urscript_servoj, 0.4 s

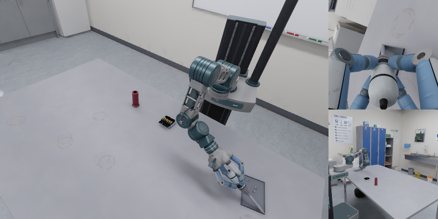R joints 6 11 58 116 -63 -1 116, 617 172 76, 32 84 -45, -45 -28 -85, 29, tips 0 -24 155, 24 0 155, 0 24 154, -24 0 155. Torso joints 573. Base. Camera 1090 -16 785, -70 -24 -67, -39 92 7
servoj([0.1065, 0.1997, 1.0078, 2.0326, -1.0963, -0.0091, 2.0164])
rq_move(209)
set_thumb([0.000, -0.024, 0.155])
set_index([0.024, 0.000, 0.155])
set_middle([0.000, 0.024, 0.154])
set_ring([-0.024, 0.000, 0.155])
set_torso([0.573])
set_base([0.000, 0.000, 0.0000])

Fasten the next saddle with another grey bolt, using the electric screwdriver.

servoj([0.1108, 0.2012, 0.9922, 2.0495, -1.0984, -0.0089, 2.0077])
rq_move(233)
set_thumb([0.000, -0.005, 0.144])
set_index([-0.010, 0.003, 0.132])
set_middle([0.000, -0.009, 0.133])
set_ring([0.010, 0.003, 0.132])
